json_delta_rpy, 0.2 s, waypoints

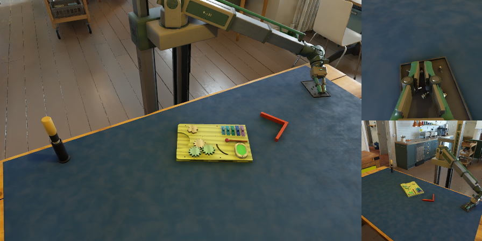R 615 590 20, 78 -42 -46, -48 -88 0, 9. Base. Camera 1313 -603 872, -66 33 -67, 45 89 0

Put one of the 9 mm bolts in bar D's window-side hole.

{"arm": {"position": {"x": 0.1, "y": 0.0, "z": -1.9}, "grip": 0.06}}
